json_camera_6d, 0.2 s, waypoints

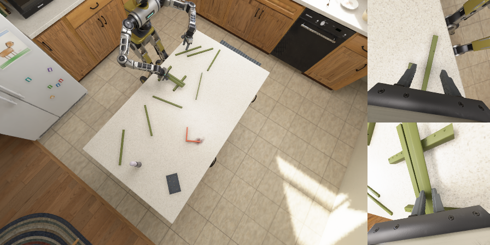R -156 -444 1509, 35 6 94, -55 82 15, 17. L 16 -786 1586, -28 39 88, -40 -88 27, 60. Base. Camera 1364, 4 -30 -95
{"right": {"position": [-0.156, -0.444, 1.509], "rotation": [0.761, 0.567, -0.315, -0.549, 0.822, 0.153], "gripper": 0.017}, "left": {"position": [0.016, -0.786, 1.586], "rotation": [-0.872, 0.278, -0.402, -0.402, -0.876, 0.266], "gripper": 0.060}, "base": [0.000, 0.000, 0.000]}

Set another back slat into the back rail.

{"right": {"position": [-0.157, -0.444, 1.512], "rotation": [0.760, 0.568, -0.315, -0.550, 0.821, 0.154], "gripper": 0.000}, "left": {"position": [0.013, -0.781, 1.599], "rotation": [-0.874, 0.282, -0.395, -0.402, -0.878, 0.262], "gripper": 0.060}, "base": [0.000, 0.000, 0.000]}
